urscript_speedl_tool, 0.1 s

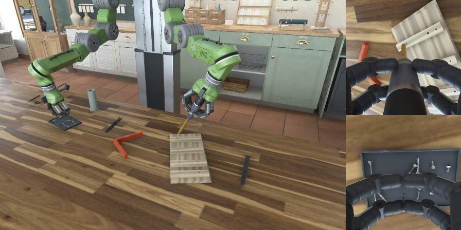R -554 553 1083, 10 98 14, 79 0 -61, 0, tips 18 -7 129, 18 6 128, -18 7 129, -18 -7 129. L 70 427 858, -41 89 22, 76 46 -45, 13, tips 18 16 130, 18 -13 129, -18 -12 130, -18 14 130. Base. Camera 589, -1 46 89, 100 1 0

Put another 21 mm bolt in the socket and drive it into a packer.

speedl(in_tool([0.000, 0.000, 0.000, 0.00, 0.00, 0.00]), a=5) # right
rq_move(255) # right
set_thumb([0.000, 0.000, 0.000]) # right
set_index([0.000, 0.000, 0.000]) # right
set_middle([0.000, 0.000, 0.000]) # right
set_ring([0.000, 0.000, 0.000]) # right
speedl(in_tool([-0.005, -0.009, -0.004, 0.00, 0.00, 0.00]), a=5) # left
rq_move(255) # left
set_thumb([0.000, 0.000, 0.000]) # left
set_index([0.000, 0.000, 0.000]) # left
set_middle([0.000, 0.000, 0.000]) # left
set_ring([0.000, 0.000, 0.000]) # left
set_base([0.000, 0.000, 0.00])
